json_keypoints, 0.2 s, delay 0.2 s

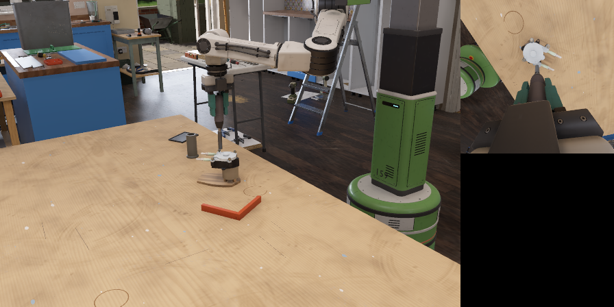R 783 -11 235, 1 1 -100, 99 -16 1, 32. Base. Camera 1453 1291 645, -45 -82 -36, -87 49 -4
{"arm": {"points": [781.5, -11.7, 354.6, 756.9, -6.4, 234.4, 808.1, -14.8, 234.8]}, "base": [0.0, 0.0, 0.000]}

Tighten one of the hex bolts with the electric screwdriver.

{"arm": {"points": [782.1, -20.4, 355.0, 773.2, -17.7, 234.9, 793.0, -20.9, 235.1]}}
